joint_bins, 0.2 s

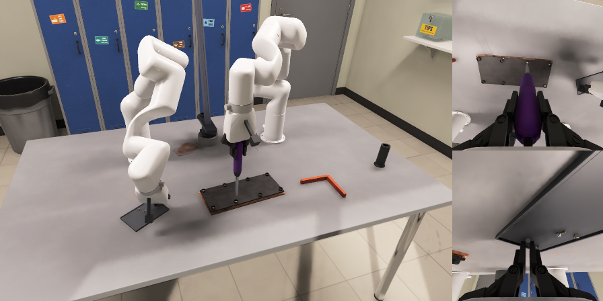R joints 56 36 -60 126 38 72 168, 407 -310 33, -46 16 -88, -32 -95 0, 6. L joints 37 15 4 94 -1 71 51, 481 -27 251, 0 0 -100, 17 -99 0, 30. Camera 1318 -363 816, -80 28 -54, 32 95 2

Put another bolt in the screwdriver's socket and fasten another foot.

127 129 129 128 129 128 128 3 128 128 128 128 128 128 128 0
